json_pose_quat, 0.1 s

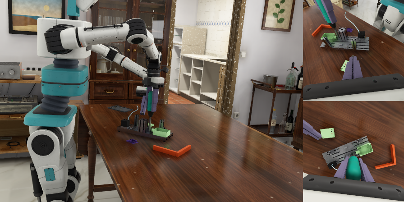R 463 27 914, 0 1 -100, 50 -86 0, 37. L 434 217 840, -18 -68 -71, -97 26 0, 2. Base. Camera 319 -1539 1292, 9 97 -21, 99 -8 7
{"right": {"position": [0.463, 0.027, 0.914], "rotation": [0.002, -0.966, -0.260, -0.003], "gripper": 0.037}, "left": {"position": [0.434, 0.217, 0.840], "rotation": [0.302, 0.563, -0.733, 0.233], "gripper": 0.002}, "base": [0.000, 0.000, 0.000]}

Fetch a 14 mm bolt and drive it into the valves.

{"right": {"position": [0.463, 0.027, 0.910], "rotation": [0.004, -0.966, -0.260, -0.004], "gripper": 0.000}, "left": {"gripper": 0.000}}
